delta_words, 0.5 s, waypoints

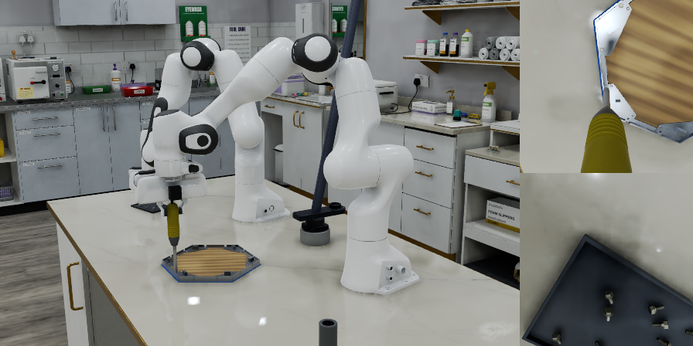R -431 662 2381, 0 100 0, -98 0 18, 9. L -258 507 1683, 0 100 1, 93 0 37, 34. Camera 707, 0 23 97, 100 2 0

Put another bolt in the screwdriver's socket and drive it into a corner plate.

R right 0 tipaway 0 open 1 L up 1 tipaway 0 close 6
